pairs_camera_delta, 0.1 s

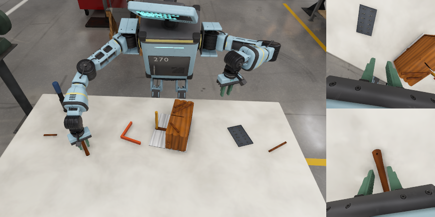R -451 215 1234, 0 70 71, -85 38 -37, 32. L 333 -82 1157, 0 70 71, -96 21 -20, 27. Base. Camera 1823, 0 -70 -71

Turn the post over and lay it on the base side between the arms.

R: position x=+3 y=+12 z=+6 rotation rx=-0.1 ry=-0.1 rz=+0.1 grip=+9 | L: position x=+0 y=+0 z=+0
